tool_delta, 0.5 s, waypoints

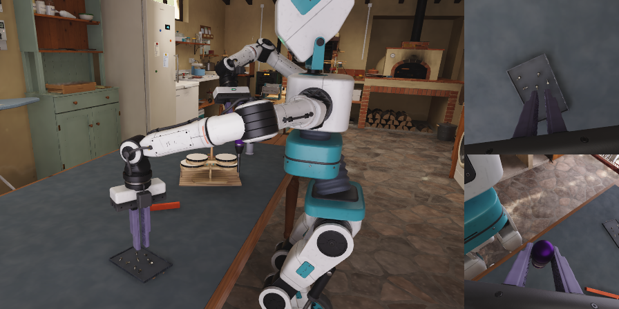R 41 267 1162, 25 80 -55, -91 0 -42, 35. L -222 493 784, 0 100 2, 80 -1 60, 13. Base. Camera 1311, 1 29 96, 100 -4 0

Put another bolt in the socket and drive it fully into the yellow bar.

R501500499500500501490 L487490530500500500497 B500500500
